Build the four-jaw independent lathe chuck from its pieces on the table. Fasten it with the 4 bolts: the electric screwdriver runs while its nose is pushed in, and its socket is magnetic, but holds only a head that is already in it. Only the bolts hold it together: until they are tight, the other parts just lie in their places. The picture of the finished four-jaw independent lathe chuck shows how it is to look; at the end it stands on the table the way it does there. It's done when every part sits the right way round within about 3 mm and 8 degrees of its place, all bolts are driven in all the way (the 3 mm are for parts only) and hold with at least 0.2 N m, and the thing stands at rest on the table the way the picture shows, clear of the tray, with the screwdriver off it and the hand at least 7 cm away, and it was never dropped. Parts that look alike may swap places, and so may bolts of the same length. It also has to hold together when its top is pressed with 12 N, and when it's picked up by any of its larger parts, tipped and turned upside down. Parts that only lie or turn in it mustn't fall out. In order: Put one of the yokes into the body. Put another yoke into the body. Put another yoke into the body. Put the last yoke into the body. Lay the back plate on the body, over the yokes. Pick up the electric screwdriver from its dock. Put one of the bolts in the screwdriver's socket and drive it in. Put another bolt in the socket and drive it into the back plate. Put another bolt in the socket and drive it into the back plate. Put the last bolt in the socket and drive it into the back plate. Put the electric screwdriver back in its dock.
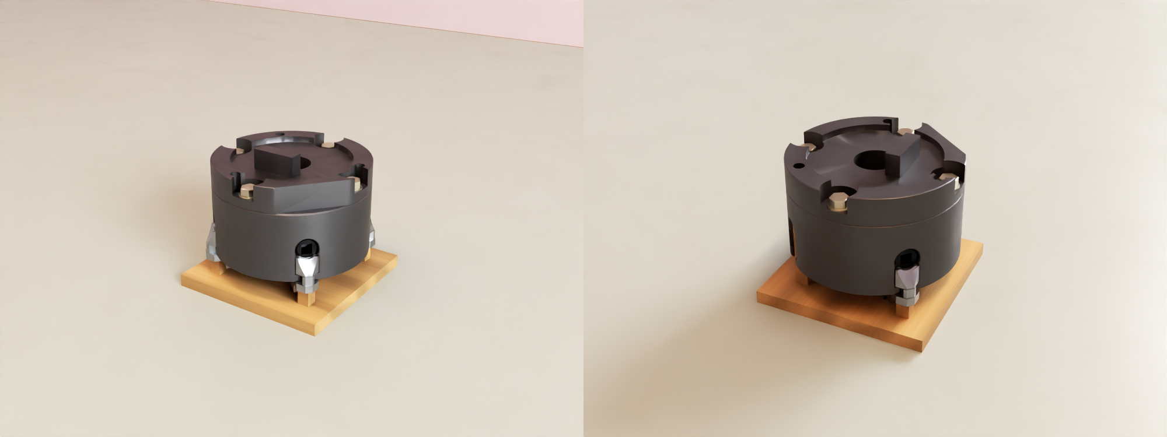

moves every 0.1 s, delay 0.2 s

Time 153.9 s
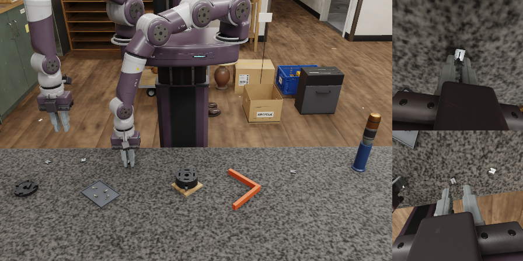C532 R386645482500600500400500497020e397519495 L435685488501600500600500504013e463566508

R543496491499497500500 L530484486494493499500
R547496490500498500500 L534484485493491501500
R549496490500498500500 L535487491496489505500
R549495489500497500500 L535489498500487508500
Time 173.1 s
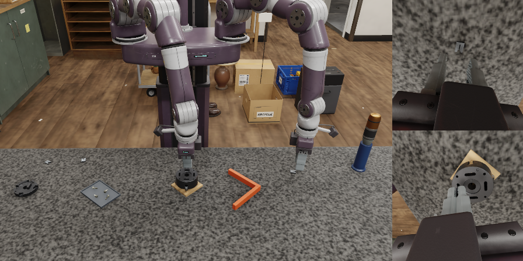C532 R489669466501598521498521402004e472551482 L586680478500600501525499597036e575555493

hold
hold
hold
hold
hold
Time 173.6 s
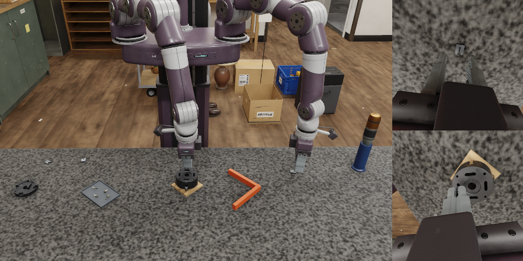C532 R489669466501598521498521402004e472551482 L586681478500600500525500597036e575556493

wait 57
R500501502
R500502503499499500500
R499503502
R499503501
R499503500
R499503500
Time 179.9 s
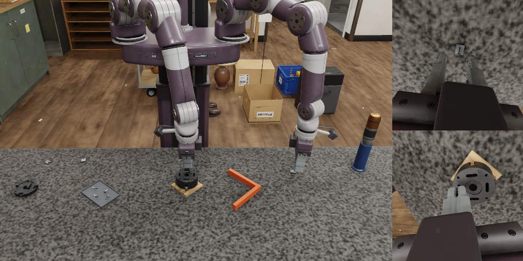C532 R489670466500598521499521402004e472552483 L586681478500600500525500597036e575556493

hold
R499500500
R499500500496500500500
R499500501492500500500
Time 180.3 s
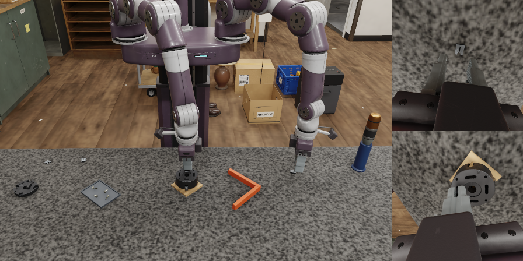C532 R489671466500598521499521402004e472553482 L586681478500600500525500597036e575556493

R499500501491500500500
R499499501491500500500
R498499501490500501500
R499499502491500501500
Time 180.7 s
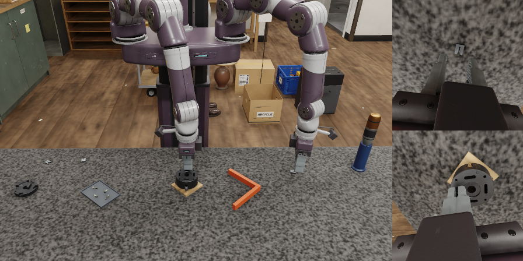C532 R489672466501600510499510400004e474550484 L586681478500600500525500597036e575556493

R500499502493500500500
R500499502
R499499501502500500500
R499500501505500500500
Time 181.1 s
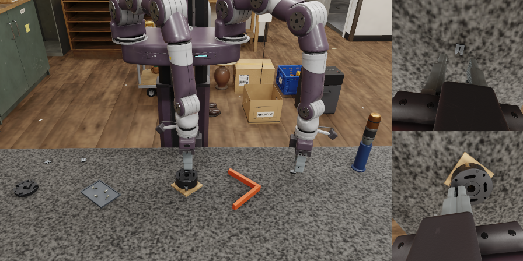C532 R489672467500600498498498400004e476548486 L586681478500600500525500597036e575556493

R498500501500500500500e502500496
R497500502496500500500
R498500501500500500500
R499500501505500500500
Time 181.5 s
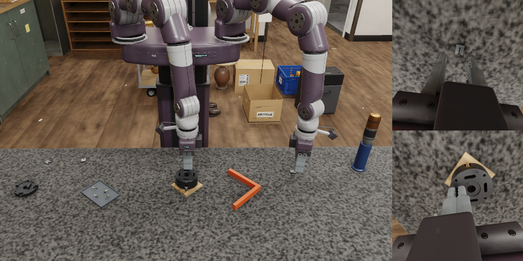C532 R489672467500600499499499400004e477548485 L586681478500600500525500597036e575556493

R499501501502500500500
R500501502498500499500
R500503502
R500505502
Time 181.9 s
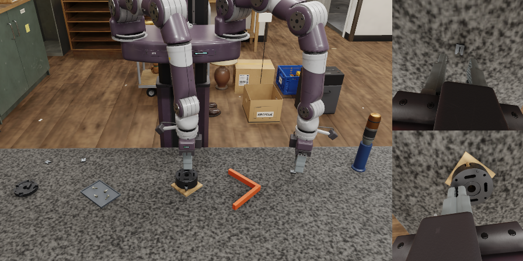C532 R489672467500600501499501400004e476548485 L586681478500600500525500597036e575556493

R499506501500500500500
R499499500
R498497501
hold
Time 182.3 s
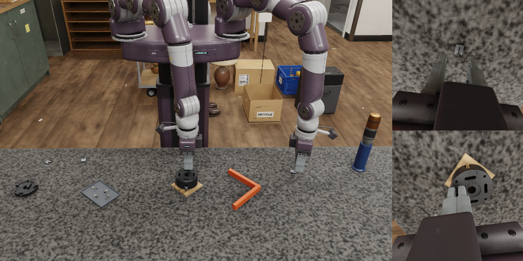C532 R489673467500600500499500400004e477549485 L586681478500600500525500597036e575556493

hold
R499498501
hold
hold
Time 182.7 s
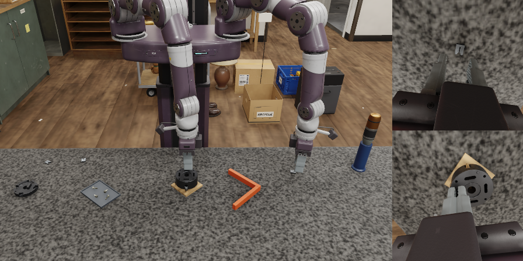C532 R489672467501600500499500400004e477549485 L586681478500600500525500597036e575556493

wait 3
R498498502
hold
R498496501501500500500
R499495501503500500500
R498495501506500501500
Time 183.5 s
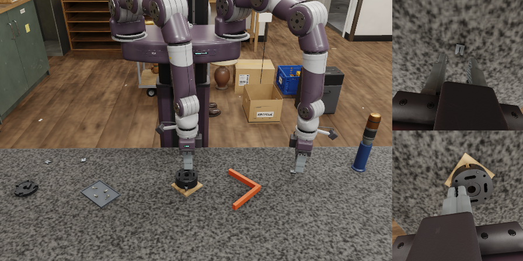C532 R489672467501600500499500400004e476548485 L586681478500600500525500597036e575556493

R498496500509500500500
R499497500511500499500
R500497500511500499500
R500498500508500500500
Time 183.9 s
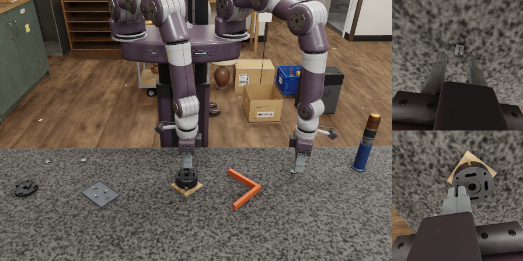C532 R489670466500599511498511401004e474549483 L586681478500600500525500597036e575556493

R499499500504500500500
hold
hold
hold
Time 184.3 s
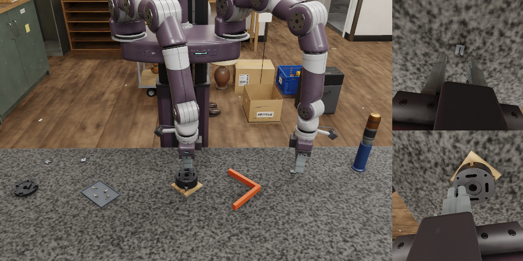C532 R489670466501598521498521402004e473551482 L586681478500600500525500597036e575556493

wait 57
R499499501500500496500
R499500501500501491500
R499501500500501491500
R499502500
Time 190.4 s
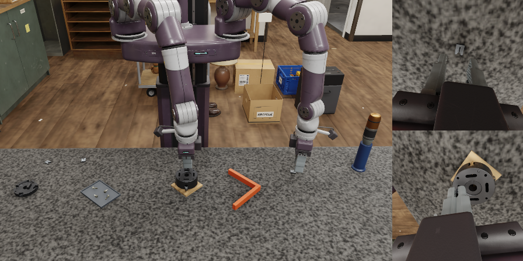C532 R489670466505598521499521402004e471551481 L586681478500600500525500597036e575556493

R499502501
R499502502
R499502501
R499501500
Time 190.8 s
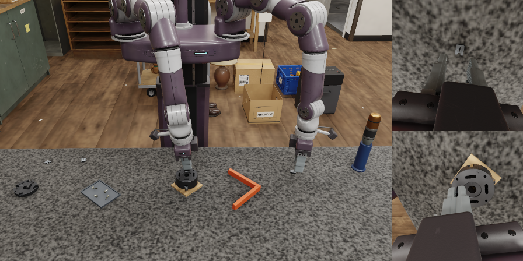C532 R489671466511597521500521402004e469552480 L586681478500600500525500597036e575556493

R499500500497500500500
R499500500493500500500
R500500501491500500500
R499499501491500500500
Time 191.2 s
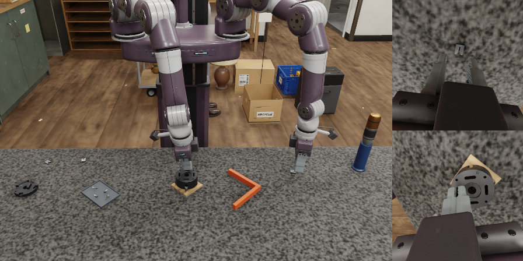C532 R489672466511598518500518402004e470551481 L586681478500600500525500597036e575556493

R499499501491500500500
R500499502491500500500
R500499502492500500500
R499500502495500500500
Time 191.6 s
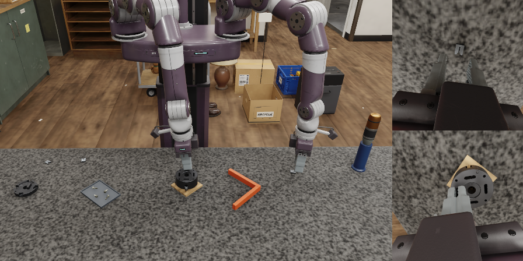C532 R489672466511599504499504400004e472548483 L586681478500600500525500597036e575556493

R500500501499500500500
R500500501505500500500
R500500501504499499500
R499500501497500499500
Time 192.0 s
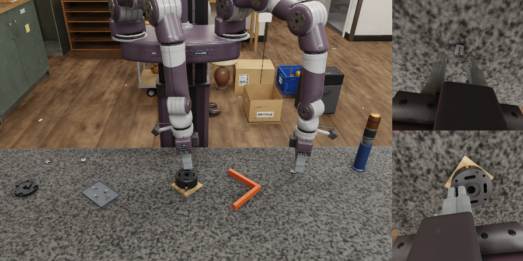C532 R489672467510599499499499400004e473548484 L586681478500600500525500597036e575556493

R499499500e503499499
R499500500503500500500
hold
R499502501500500500500
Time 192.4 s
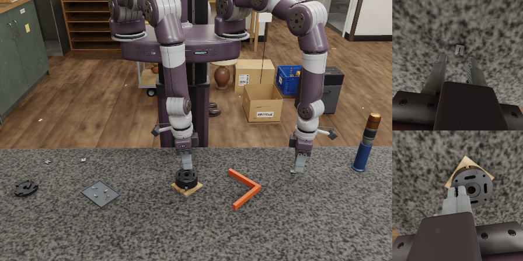C532 R489671466511599499499499400004e473548482 L586681478500600500525500597036e575556493

R499501501497500500500
R498501501
R498501501
R499503501
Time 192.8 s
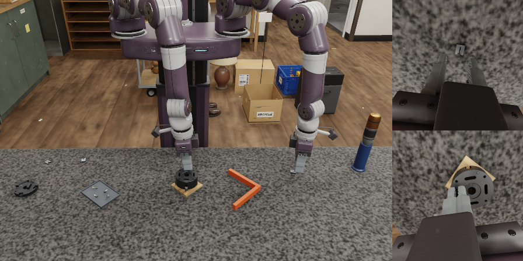C532 R489673467510599500500500400004e473548482 L586681478500600500525500597036e575556493

hold
hold
hold
hold
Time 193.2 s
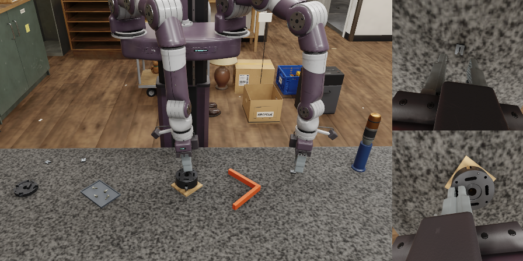C532 R489674467510599500500500400004e473549482 L586681478500600500525500597036e575556492

hold
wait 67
R499499501500500500515
R499499501500500500508
hold
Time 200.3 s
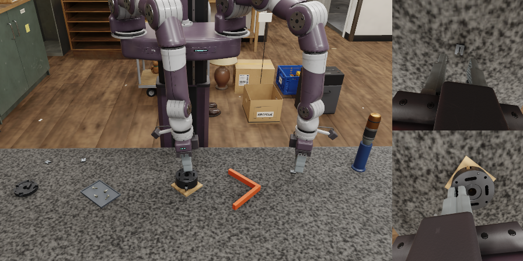C532 R489674467510599500500500400004e473549482 L586681478500600500525500597036e575556493

R498500502
L499499501500500500491
R498496502 L499500501
R499492502 L500502501
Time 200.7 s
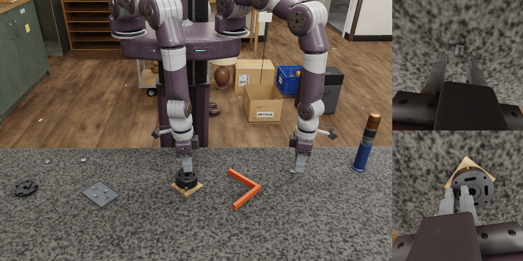C532 R489674466510599500500500400012e473549482 L586681478500600500525500597036e575556493

R499485502 L500504501
R499480502 L500506501
R499478502 L500508501
R499480502 L500508502
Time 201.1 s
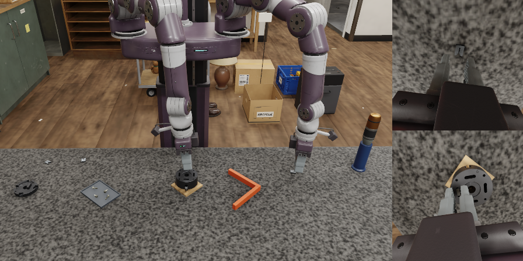C532 R489669466510599500500500400012e473544483 L586683478500600500525500597027e575558493

R498486502 L500506501
R498492502 L500504500
R498496502 L499502500
R499498501
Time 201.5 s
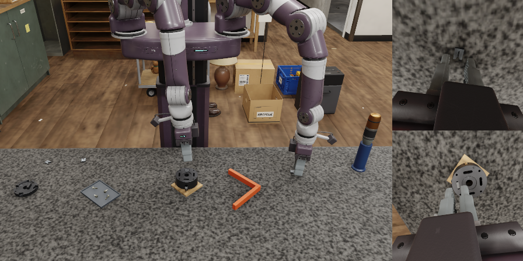C532 R489662467510599500500500400012e473538484 L586686478499600500525500597027e575562493

hold
hold
L499499501500500500473
hold
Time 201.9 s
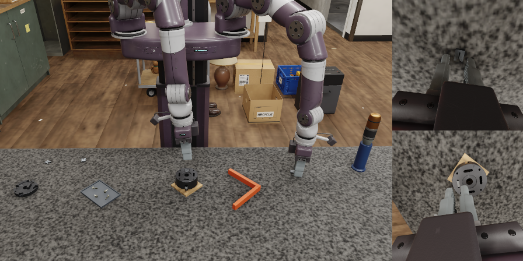C532 R489661467510599500500500400012e473537484 L586687478500600500525500597027e575562493

hold
hold
hold
hold
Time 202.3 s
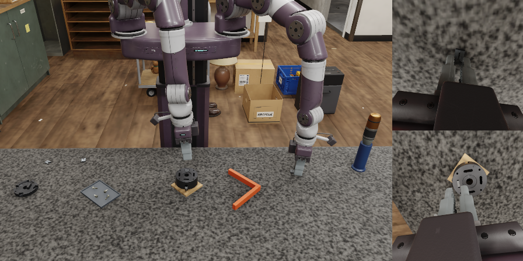C532 R489661467510599500500500400012e473537484 L586687478499600500525500597013e575562493

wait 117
L500498501
R499496501 L499496501
R499491501 L499494501
R499486501500501500500 L500490500499499499500
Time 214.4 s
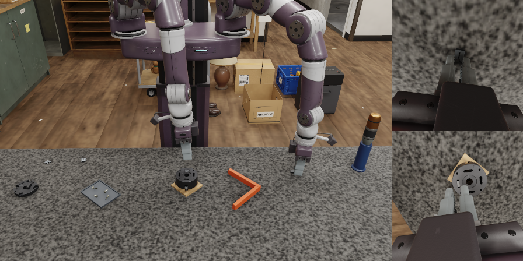C532 R489661467510599500500500400012e473537484 L586687478500600500525500597013e575562493

R500484501500502500508 L502487500499499498500
R501482501500504500500 L505485498498499496500
R501482500501506501500 L508485494496497495500
R503483499501508501500 L508484487493496494500
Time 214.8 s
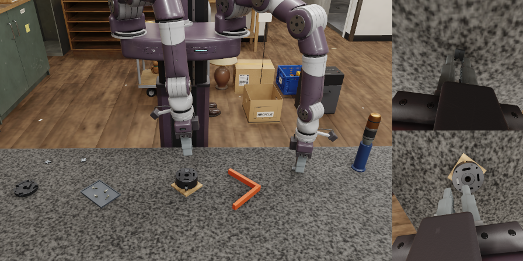C532 R489654466510599500496500400020e472531486 L588682478503600498524501597013e575557493

R504486498501509501500 L506485480489495494500
R504490498501511501500 L502486474485495495500
R505493496501513501500 L499488470483495497500
R506494496501514500500 L498490468481495498500e496501500
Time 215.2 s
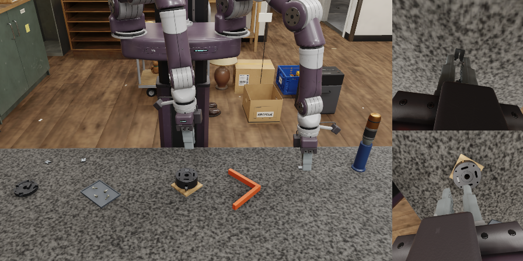C532 R491648465508600500482501402020e473526488 L591676469512598483517515597013e571553497

R506494496501514501500 L495491468480495500500
R506494496501513501500 L488490468480496504500
R506494496501513501500 L480489470480497508500
R506494496501514501500 L473489472481498512500
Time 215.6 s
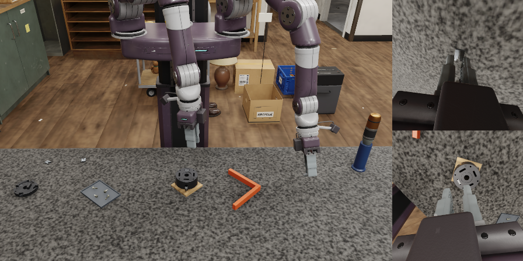C532 R494646463507600500462502407020e474526489 L589672454514590458510541591013e569554496

R506494496501514501500 L467489474482500515500
R506494496501513501500 L462490478483501518500
R506494497501513501500 L459489482485502521500
R506494497500514500500 L456489487487503523500
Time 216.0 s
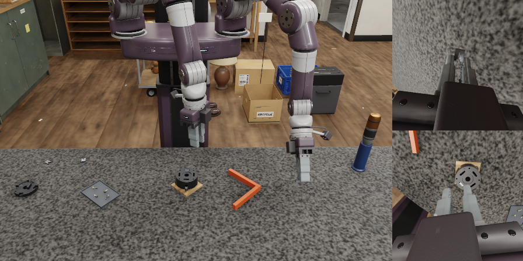C532 R497643461505600500444503417020e475525489 L575668442497577436497564577013e568556494

R506494496500514500500 L454490492490504524500
R506494496500513501500 L452490498492506526500
R506495496501513501500 L452489502494507527500
R506494496501514501500 L452489507497508528500
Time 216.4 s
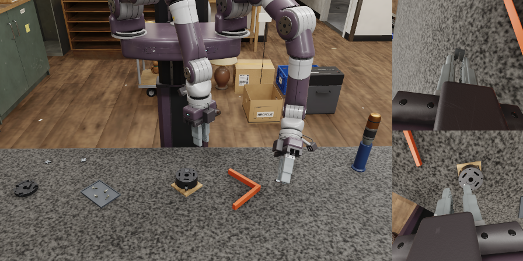C532 R500641459504600500428502431020e476525490 L556663438469560426476570567013e567561492

R507494496500514501500 L453489512500509528500
R506494496500513501500 L454489517502511528500
R506494497500513501500 L456488520504512529500
R506494497500513501500 L459489525507513528500
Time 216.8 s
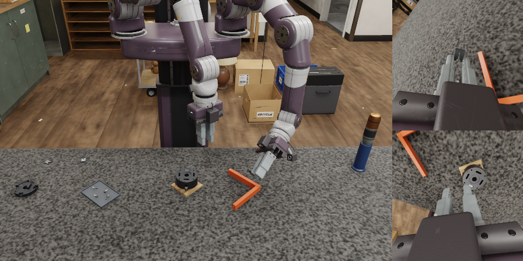C532 R504639457502600500415502448020e478526491 L536659442439540431458557571013e566567491

R506496497500512501500 L463489529509514527500
R508498497500511500500 L466490532511515525500
R509500499500509500500 L470491533512515523500
R509503501500507500500 L475492531511514520500
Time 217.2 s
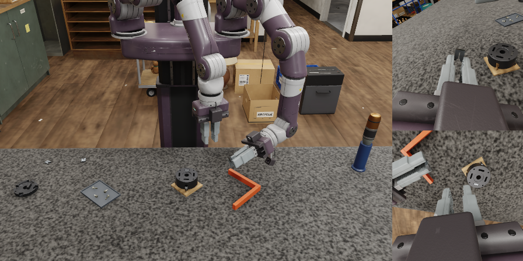C532 R507638455500600500406500465020e479527491 L520654453416519450456528585013e565575491

R509506502500504500500 L481492527510513516500
R509507503500502500500 L486494522508510511500
R507507503 L491496516506507507500
R505505503 L494497510504505504500
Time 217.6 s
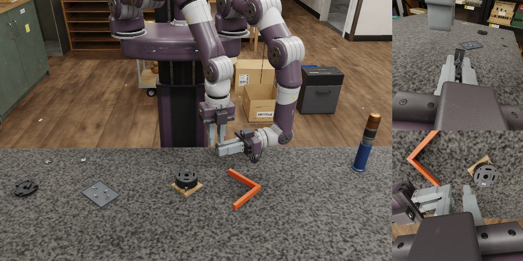C532 R512640455500600501404500472020e482531492 L511651465405503468468504595013e563582491

R504503502
R502502502 L498499502500501501500
hold
hold
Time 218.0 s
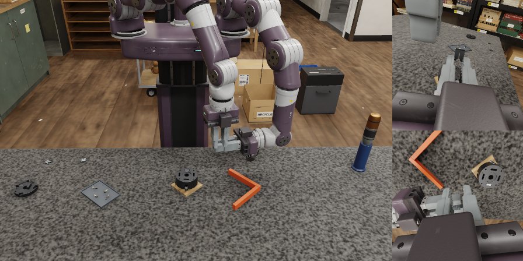C532 R514642456500600500404500472020e483534492 L510651467404500473473500596013e562583491

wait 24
R499500502500501500495
R498500504
R497500508
R495501513
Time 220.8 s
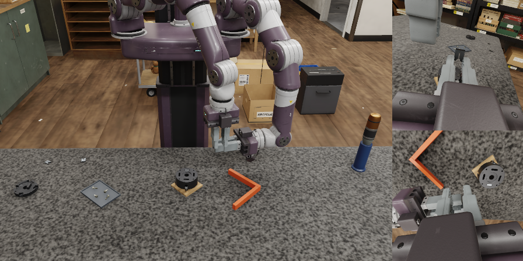C532 R514643456500600501404500473015e483533492 L510651467404500473473500596013e562583491

R494502516
R494503517
R495504516
R496503513
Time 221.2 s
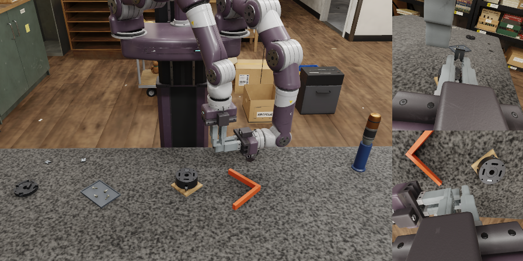C532 R512643461500600500404500473015e484531494 L510651467404500473473500596013e562583491

R496503509
R497503506
hold
R499500502
